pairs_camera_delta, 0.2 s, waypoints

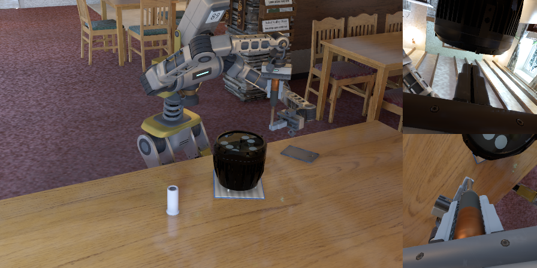R 283 -153 1810, -2 90 44, -97 -11 20, 31. L 289 -28 1877, -81 31 -50, 59 36 -72, 2. Base. Camera 991, 2 -90 -44

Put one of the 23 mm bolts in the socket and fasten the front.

R: position x=+0 y=+0 z=+0 rotation rx=+0.0 ry=+0.0 rz=-0.1 grip=-31 | L: position x=+0 y=-1 z=+0 rotation rx=-0.1 ry=+0.0 rz=+0.1 grip=+15 | base forward=+0 left=+0 turn_left=+0.0
